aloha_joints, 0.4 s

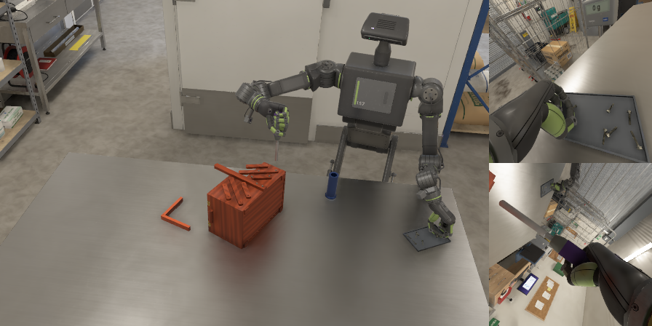R joints 73 53 -42 75 -53 62 41, 626 -256 1167, 90 41 -13, -43 90 -10, 0, tips 35 64 103, 20 37 69, 6 35 69, -9 32 64, -21 38 55. L joints 12 13 -2 105 -21 -90 76, 496 351 758, 29 -4 -95, -30 -95 -5, 0, tips 18 -41 105, 19 -54 107, 6 -45 63, -10 -43 56, -22 -41 51. Torso joints 366. Base. Camera 1996 96 2090, -76 -27 -60, -34 94 1
[0.203, 0.227, -0.040, 1.835, -0.360, -1.570, 1.326, 0.00, 0.018, -0.041, 0.105, 0.019, -0.054, 0.107, 0.006, -0.045, 0.063, -0.010, -0.043, 0.056, -0.022, -0.041, 0.051, 1.281, 0.920, -0.730, 1.308, -0.917, 1.080, 0.715, 0.00, 0.035, 0.064, 0.103, 0.020, 0.037, 0.069, 0.006, 0.035, 0.069, -0.009, 0.032, 0.064, -0.021, 0.038, 0.055, 0.366, 0.000, 0.000, 0.000]

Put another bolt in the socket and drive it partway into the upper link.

[0.214, 0.228, -0.036, 1.856, -0.358, -1.598, 1.310, 0.00, 0.020, -0.052, 0.098, 0.021, -0.043, 0.101, 0.006, -0.045, 0.063, -0.010, -0.043, 0.056, -0.021, -0.041, 0.052, 1.270, 0.908, -0.745, 1.390, -0.933, 1.015, 0.773, 0.00, 0.034, 0.066, 0.102, 0.021, 0.045, 0.058, 0.006, 0.043, 0.059, -0.010, 0.043, 0.053, -0.020, 0.038, 0.055, 0.366, 0.000, 0.000, 0.000]
